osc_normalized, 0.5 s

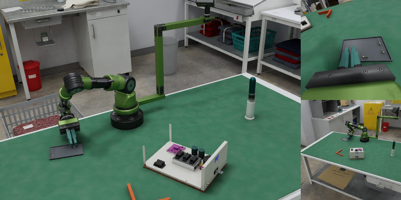R 78 -307 23, 90 -12 -42, -13 -99 0, 8. Camera 1417 -569 905, -79 40 -46, 47 88 -4

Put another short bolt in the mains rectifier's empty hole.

[0.000, 0.000, 0.000, 0.000, 0.000, 0.000, 0.86]
